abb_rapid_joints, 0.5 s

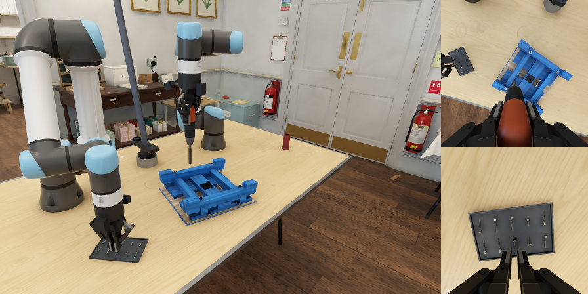R joints -19 4 136 139 89 39, 465 -415 48, -1 1 -100, 85 52 0, 9. L joints 42 15 72 87 90 60, 416 -79 356, 0 0 -100, -31 95 1, 36. Camera 1106 -685 624, -62 69 -38, 73 68 4
T_ROB_R: MoveAbsJ [-19.2,4.0,135.6,139.2,89.4,39.3], vmax, fine, tool0;
T_ROB_R: g_MoveTo 8.9;
T_ROB_L: MoveAbsJ [41.9,14.6,72.2,86.6,90.0,59.8], vmax, fine, tool0;
T_ROB_L: g_MoveTo 36.3;

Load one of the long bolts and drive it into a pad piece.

T_ROB_R: MoveAbsJ [-19.3,4.0,135.6,139.2,89.3,39.3], vmax, fine, tool0;
T_ROB_R: g_MoveTo 9.4;
T_ROB_L: MoveAbsJ [48.6,29.9,50.5,80.4,90.1,53.5], vmax, fine, tool0;
T_ROB_L: g_MoveTo 0.9;
